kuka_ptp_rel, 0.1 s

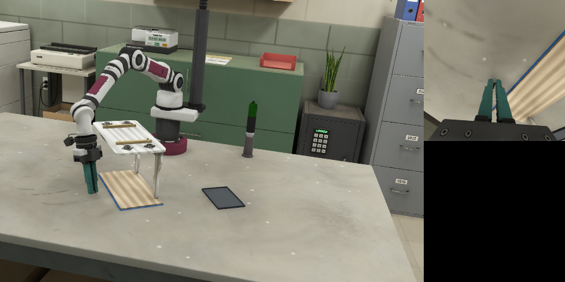R joints 15 62 65 0 60 -103, 526 -91 25, 10 19 -98, -88 47 0, 6. Camera 1778 473 669, -94 -15 -32, -19 98 9

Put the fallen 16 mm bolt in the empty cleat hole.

PTP_REL {A1 0.71, A2 0.28, A3 -0.95, A4 -0.12, A5 1.02, A6 -1.24}
GRIP(0.2)
